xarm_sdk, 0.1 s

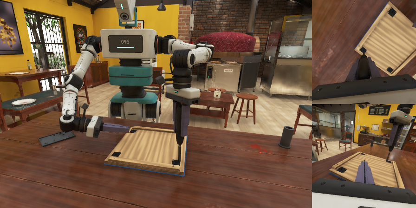R 463 79 77, -26 95 -19, 97 26 0, 2. L 585 321 147, 3 2 -100, -77 -64 -3, 30. Base. Camera 1166 294 440, -94 -11 -31, -11 99 1
right.set_servo_cartesian([463.1, 78.7, 76.9, 179.5, -79.0, 105.6])
right.set_gripper_position(10)
left.set_servo_cartesian([585.0, 321.1, 147.4, -178.0, -0.2, -50.2])
left.set_gripper_position(203)
base.move(0.0, 0.0, 0.0)

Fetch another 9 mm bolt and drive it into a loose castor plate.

right.set_servo_cartesian([463.5, 78.8, 76.5, 179.7, -79.0, 105.4])
right.set_gripper_position(2)
left.set_servo_cartesian([583.6, 320.1, 143.4, -179.8, -0.1, -50.2])
left.set_gripper_position(6)
